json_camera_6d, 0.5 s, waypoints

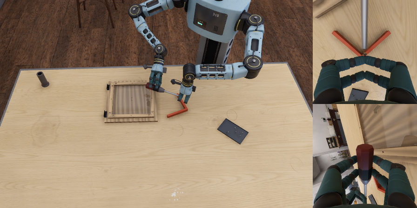R -11 -100 1463, -18 98 -10, 18 13 97, 25, tips 19 -20 131, 19 21 130, -19 21 130, -19 -20 131. L 162 -30 1433, -2 59 81, 38 -74 55, 0, tips 19 5 108, 19 -5 108, -19 -6 108, -19 5 108. Base. Camera 1995, 1 -59 -81
{"right": {"position": [-0.011, -0.100, 1.463], "rotation": [-0.967, -0.155, 0.203, 0.184, 0.128, 0.974], "gripper": 0.025, "thumb": [0.019, -0.020, 0.131], "index": [0.019, 0.021, 0.130], "middle": [-0.019, 0.021, 0.130], "ring": [-0.019, -0.020, 0.131]}, "left": {"position": [0.162, -0.030, 1.433], "rotation": [-0.924, -0.319, 0.213, 0.383, -0.744, 0.547], "gripper": 0.000, "thumb": [0.019, 0.005, 0.108], "index": [0.019, -0.005, 0.108], "middle": [-0.019, -0.006, 0.108], "ring": [-0.019, 0.005, 0.108]}, "base": [0.000, 0.000, 0.000]}

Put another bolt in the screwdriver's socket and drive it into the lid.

{"right": {"position": [-0.001, -0.096, 1.461], "rotation": [-0.967, -0.153, 0.205, 0.186, 0.129, 0.974], "gripper": 0.010, "thumb": [0.019, 0.004, 0.121], "index": [0.018, -0.018, 0.107], "middle": [-0.020, -0.017, 0.108], "ring": [-0.020, 0.017, 0.110]}, "left": {"position": [0.162, -0.031, 1.433], "rotation": [-0.924, -0.319, 0.213, 0.383, -0.744, 0.547], "gripper": 0.000, "thumb": [0.019, 0.000, 0.104], "index": [0.019, 0.002, 0.102], "middle": [-0.019, 0.002, 0.102], "ring": [-0.019, -0.002, 0.102]}, "base": [0.000, 0.000, 0.000]}
